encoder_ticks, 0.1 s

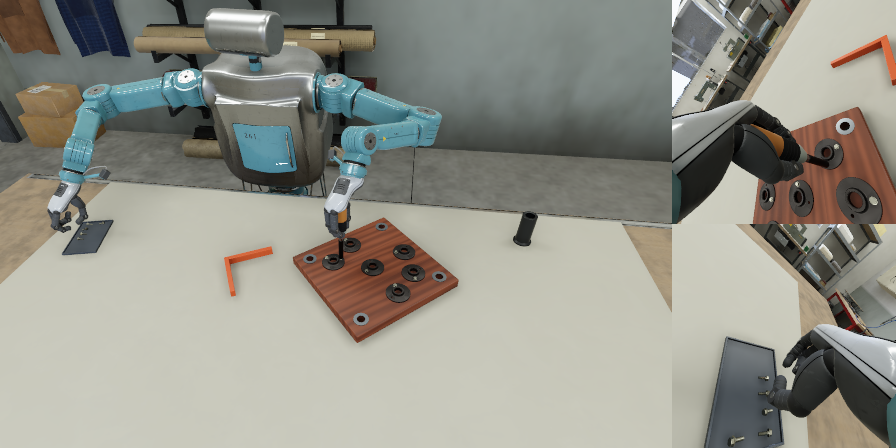R joints 79 79 -72 104 52 -55 53, 574 -464 805, 6 -2 -100, 95 -30 6, 8, tips 17 31 106, 18 64 108, 6 43 74. L joints 86 68 -59 109 70 -69 18, 581 333 895, 5 9 -100, -94 34 -2, 20, tips 16 -22 125, 24 -59 126, 6 -55 126. Torso joints 161. Base. Camera 1351 481 1550, -76 -16 -63, -18 98 -3
2945,2950,1233,3231,2637,1417,2654,8,17,31,106,18,64,108,6,43,74,3024,2823,1374,3286,2846,1260,2249,20,16,-22,125,24,-59,126,6,-55,126,161,0,0,2048

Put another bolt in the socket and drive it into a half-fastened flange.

2945,2950,1234,3232,2637,1417,2654,8,17,31,106,17,63,108,6,44,74,3025,2823,1375,3286,2847,1258,2249,5,17,-36,122,22,-49,123,6,-52,124,161,0,0,2048
